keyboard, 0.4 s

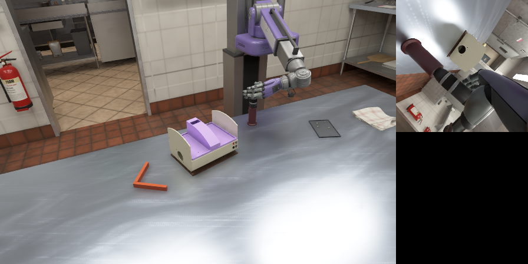R 218 532 1183, -79 10 60, -57 19 -79, 93, tips 15 -10 122, 21 103 119, 4 105 123, -13 106 119, -29 102 98. Base. Camera 711, -3 53 84, 100 6 0

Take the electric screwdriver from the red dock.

> a22 f18 w18
